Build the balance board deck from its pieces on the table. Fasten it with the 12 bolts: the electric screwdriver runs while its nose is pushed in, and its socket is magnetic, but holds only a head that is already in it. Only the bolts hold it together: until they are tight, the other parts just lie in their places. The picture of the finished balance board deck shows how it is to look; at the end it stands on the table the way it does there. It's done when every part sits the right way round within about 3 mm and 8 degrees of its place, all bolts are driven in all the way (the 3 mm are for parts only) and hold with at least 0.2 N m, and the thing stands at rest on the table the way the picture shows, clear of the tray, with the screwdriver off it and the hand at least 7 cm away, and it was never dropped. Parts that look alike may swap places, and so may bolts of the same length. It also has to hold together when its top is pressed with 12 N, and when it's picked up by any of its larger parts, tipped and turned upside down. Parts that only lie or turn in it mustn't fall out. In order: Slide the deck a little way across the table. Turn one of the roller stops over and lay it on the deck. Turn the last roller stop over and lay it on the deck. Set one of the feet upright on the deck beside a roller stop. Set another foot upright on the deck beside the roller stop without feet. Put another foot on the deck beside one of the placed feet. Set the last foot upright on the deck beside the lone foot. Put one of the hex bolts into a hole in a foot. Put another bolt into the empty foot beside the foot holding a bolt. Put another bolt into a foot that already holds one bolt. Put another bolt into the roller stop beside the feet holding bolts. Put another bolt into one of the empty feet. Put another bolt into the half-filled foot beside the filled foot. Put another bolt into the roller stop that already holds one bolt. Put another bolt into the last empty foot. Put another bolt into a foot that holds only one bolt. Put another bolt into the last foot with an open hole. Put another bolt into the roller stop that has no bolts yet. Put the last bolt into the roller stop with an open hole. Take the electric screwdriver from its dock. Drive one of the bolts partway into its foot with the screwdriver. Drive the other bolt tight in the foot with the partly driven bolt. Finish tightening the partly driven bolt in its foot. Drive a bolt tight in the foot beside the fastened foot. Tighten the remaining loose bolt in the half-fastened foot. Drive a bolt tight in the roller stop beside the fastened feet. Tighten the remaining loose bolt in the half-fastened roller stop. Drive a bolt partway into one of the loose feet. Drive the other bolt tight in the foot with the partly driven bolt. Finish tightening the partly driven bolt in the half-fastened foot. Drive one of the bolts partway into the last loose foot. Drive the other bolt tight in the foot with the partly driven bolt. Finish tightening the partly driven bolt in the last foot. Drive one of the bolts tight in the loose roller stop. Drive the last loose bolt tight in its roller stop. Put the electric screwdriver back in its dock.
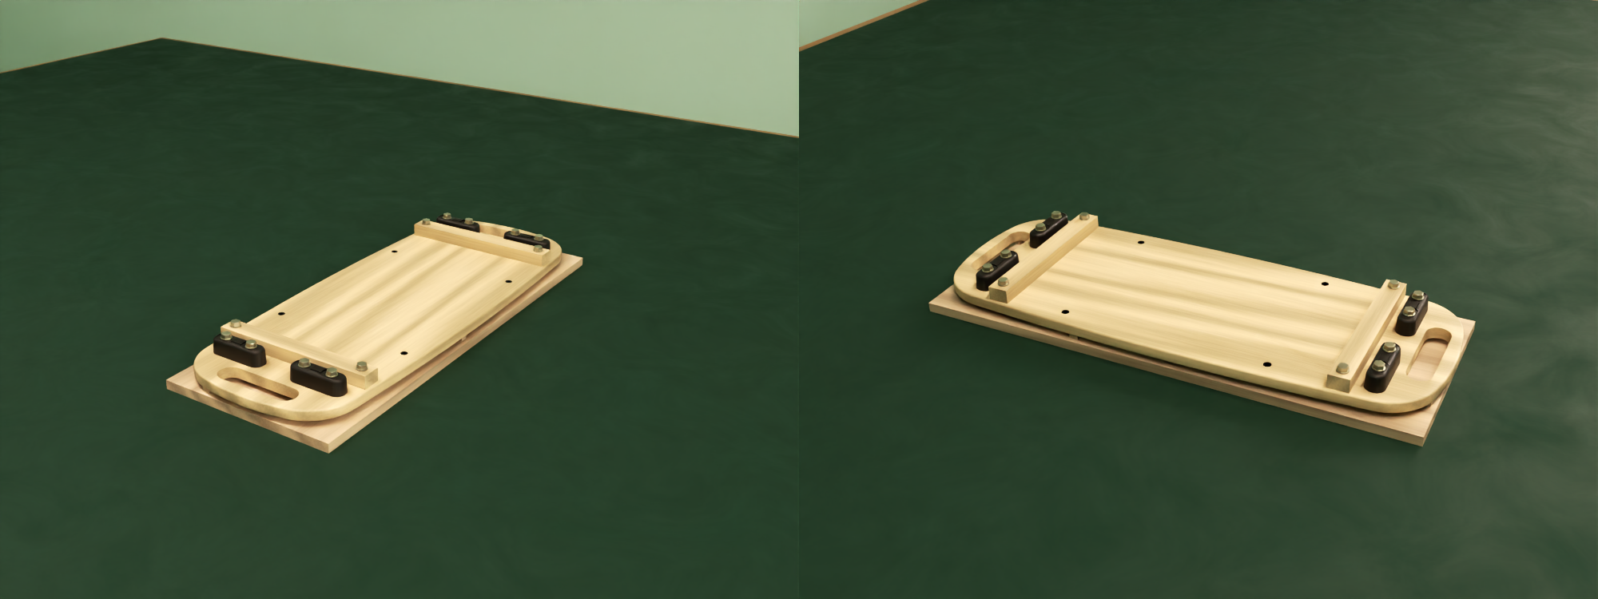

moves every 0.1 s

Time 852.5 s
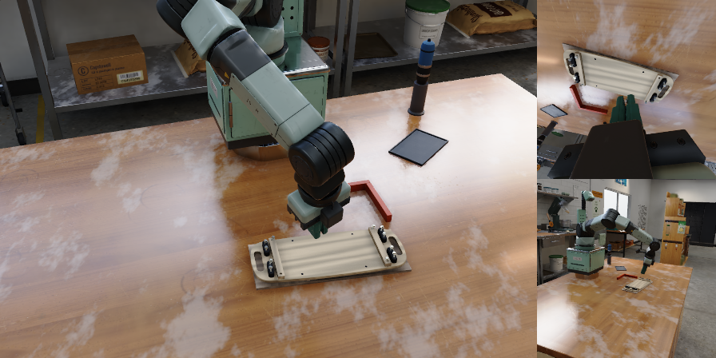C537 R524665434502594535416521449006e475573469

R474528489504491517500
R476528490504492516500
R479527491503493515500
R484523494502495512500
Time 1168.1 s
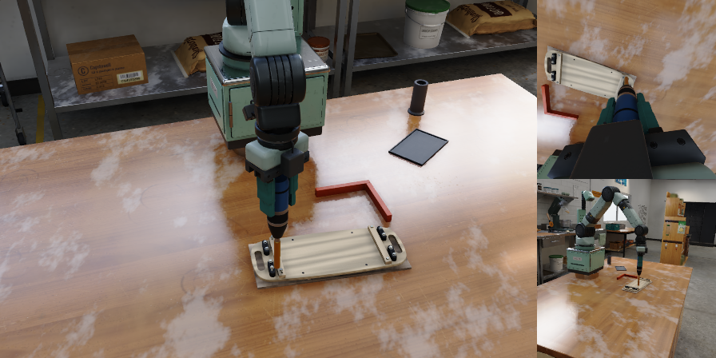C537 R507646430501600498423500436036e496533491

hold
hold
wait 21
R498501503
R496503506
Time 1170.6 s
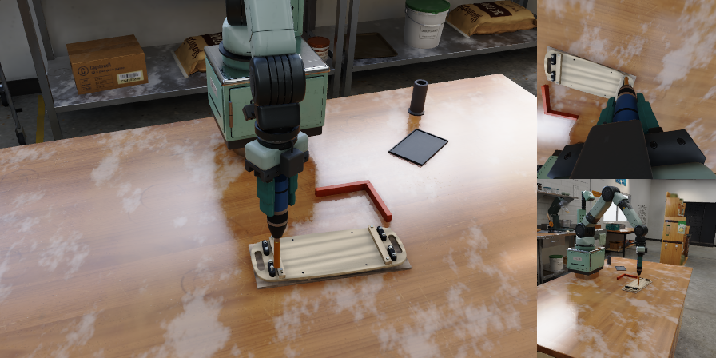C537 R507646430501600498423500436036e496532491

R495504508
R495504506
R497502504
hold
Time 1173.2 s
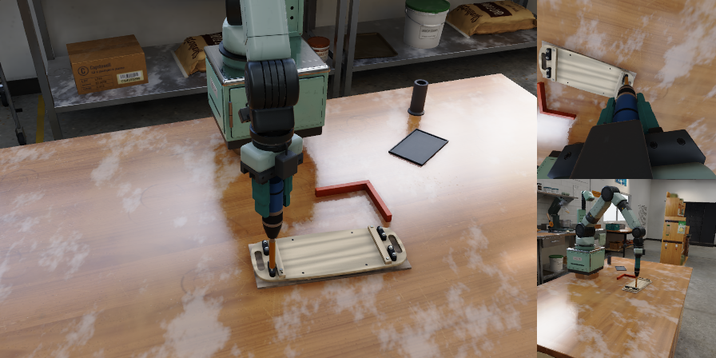C537 R505649433501600498423500436036e495532491

R500500500500505500500
R501500500500513500500
R501500500500518500500
R501500500500520499500
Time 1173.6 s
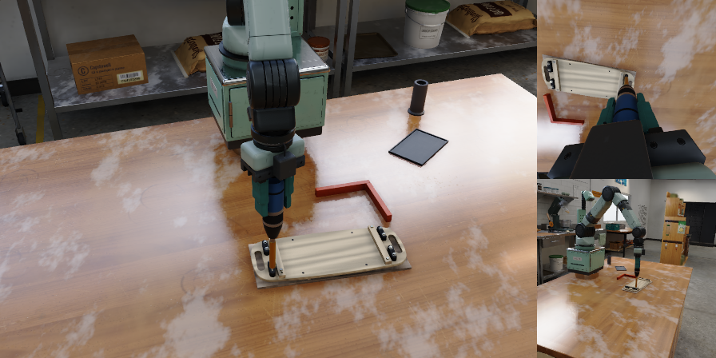C537 R505649433501600497413499451036e497532492

R500500500500520499500
R501500500500520500500
R501500500500519500500
R500500500500519500500
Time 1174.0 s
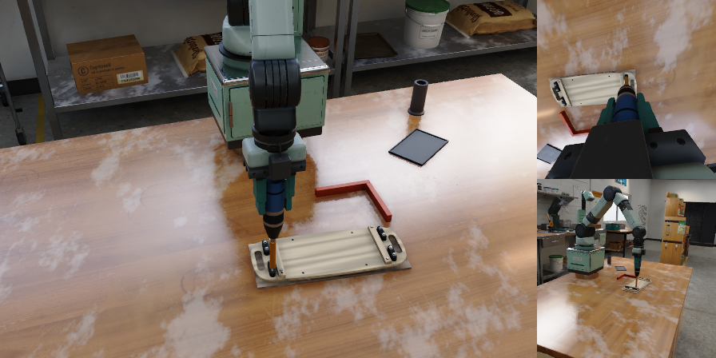C537 R506649433500600497402500478036e500532492

R500500500500519500500
R500499500500520500500
R500500500500520500500
R500500499500519500500
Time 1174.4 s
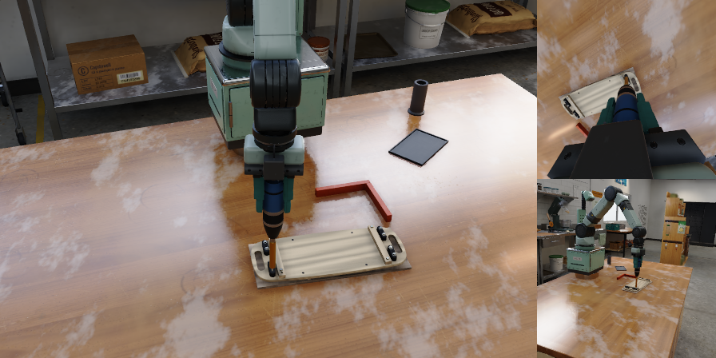C537 R505649433499600497400500506036e503532492

R500500499500519500500
R500500500500519500500
R500500500500520500500
R500500500500519500500
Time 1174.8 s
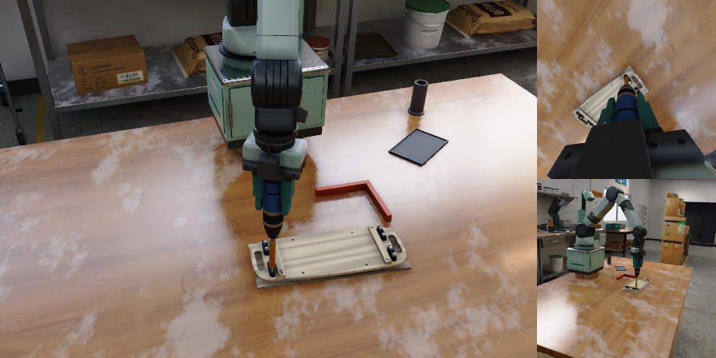C537 R505649433499600498406499533036e506533492

R500500499500519500500
R500500499500519500500
R501500500500514500500
hold
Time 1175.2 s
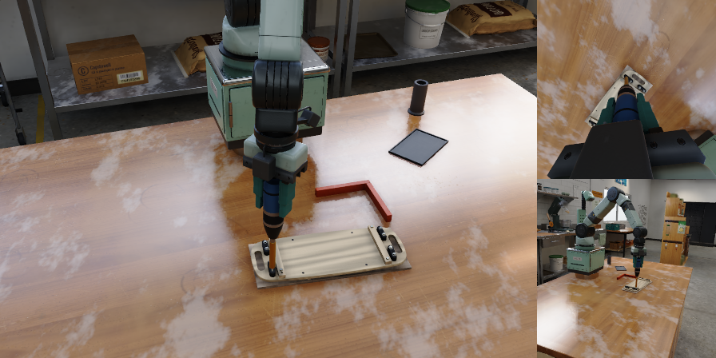C537 R505649433498600498415499553036e509533492

hold
R500500500500500500500
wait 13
R500499500
hold
R500500500
hold
hold
hold
hold
hold
hold
R500498500
R500496500
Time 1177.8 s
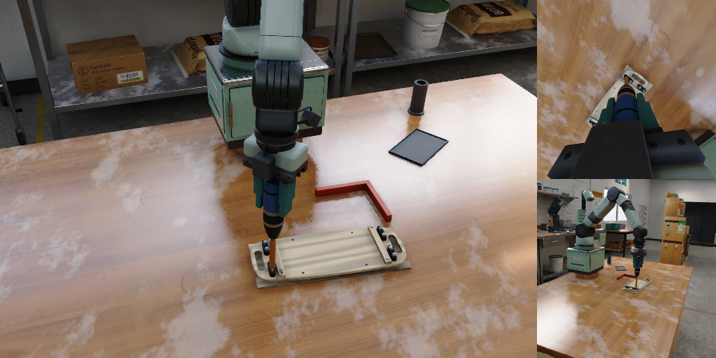C537 R505649433498600498415499553036e510533492

R500493499
R500491498500498500500
R500492497500493500500
R500495497500486500500
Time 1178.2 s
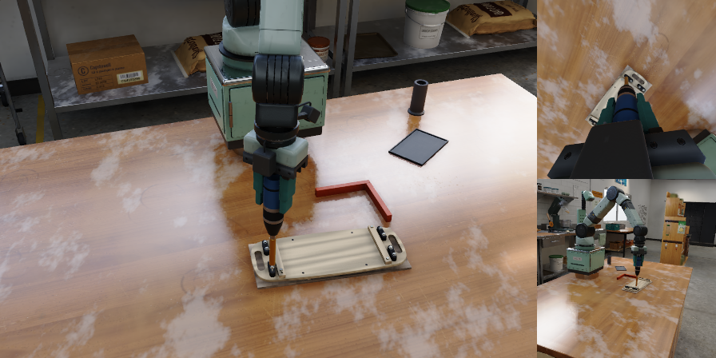C537 R505647432498600498413499550036e509532493

R500497497500482499500
R499498496500480499500
R499498495500480500500
R500498495500480500500
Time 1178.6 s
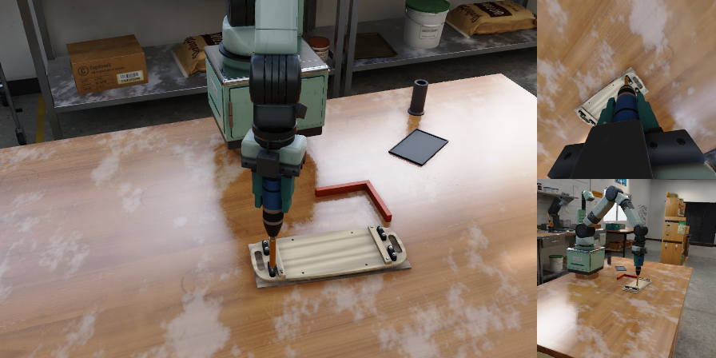C537 R505646430499600498403500525036e505532492

R501499496500482500500
R499499497500486500500
R500499498500492500500
hold
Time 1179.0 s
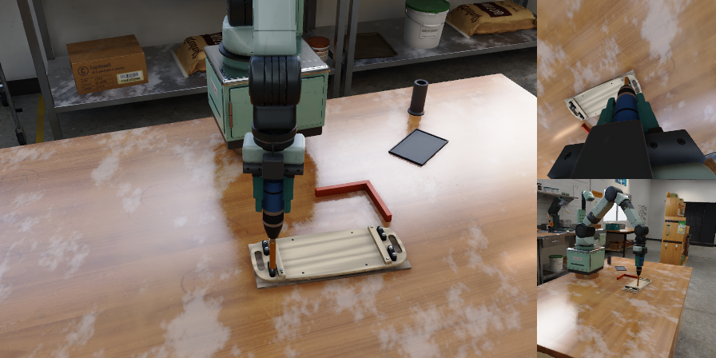C537 R505646429500600498400500505036e503533492

hold
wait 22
R500500502
R500502504
R500504507
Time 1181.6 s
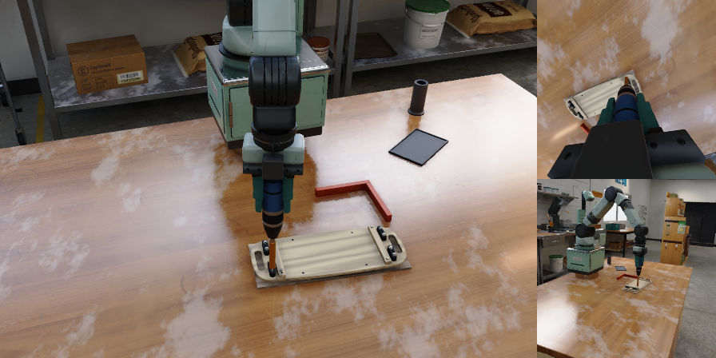C537 R505647430500600498400500505036e503533492

R500505508500499500500
R500504507
hold
hold
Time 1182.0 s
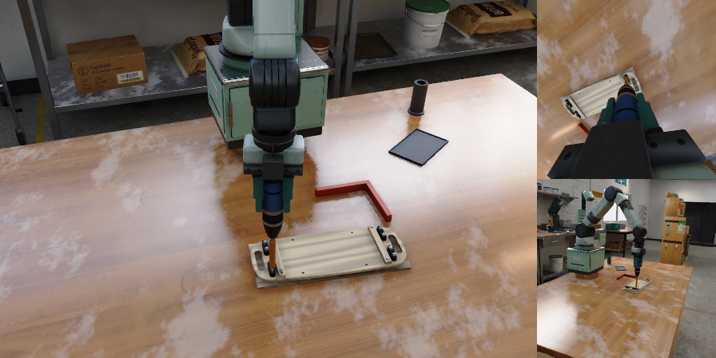C537 R505649432500600498400500504036e503532492

R500499500
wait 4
R500500500
R500501500
hold
R500500500
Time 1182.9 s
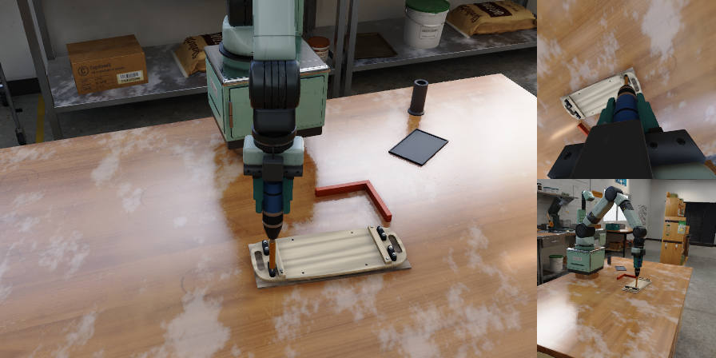C537 R505649432500600498400500504036e503533492

R500500500
R500501500
hold
hold
R500500500
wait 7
R500500500500499500500
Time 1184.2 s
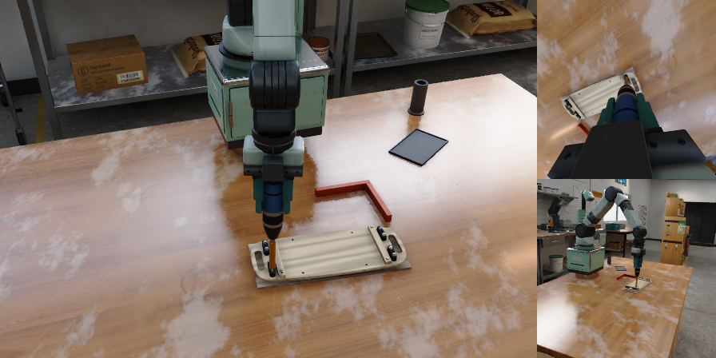C537 R505649432500600498400500504036e503533492

R500500500500493500500
R499500501500485500500
R499500501500481499500
R500500500500481500500
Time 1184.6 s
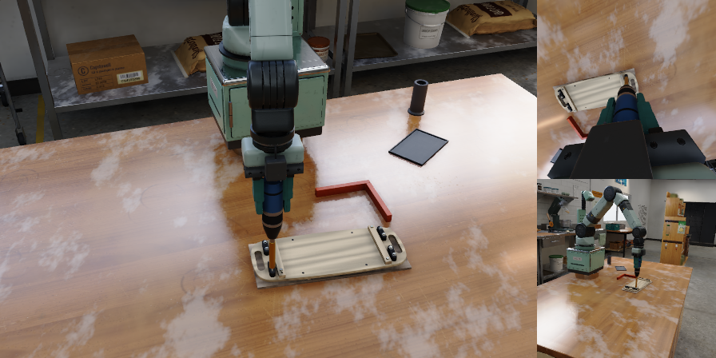C537 R505649432501600498401500487036e501533492

R500500500500480500500
R500500500500480500500
R499500500500481499500
R500500500500481500500
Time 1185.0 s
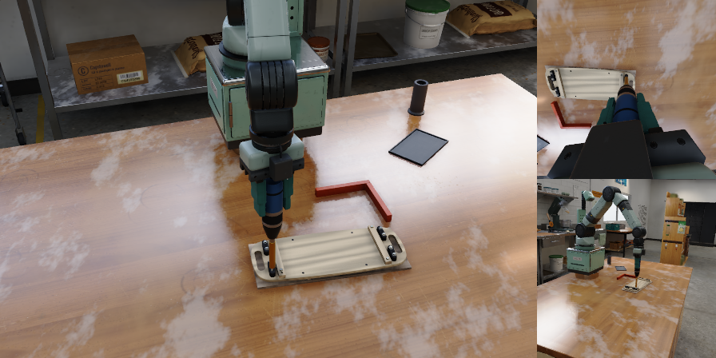C537 R505649433502600498410501457036e498533491

R500500500500481500500
R500500500500480500500
R500500500500481500500
R500500500500481500500
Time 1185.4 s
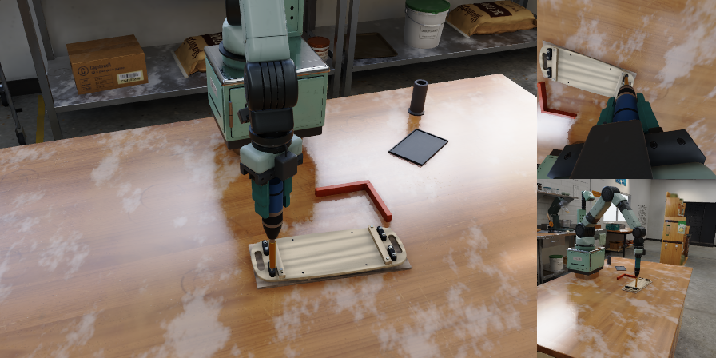C537 R505649433502600499425501434036e495533491

R500500500500481500500
R500500500500480500500
R500500500500480500500
R500500500500481500500
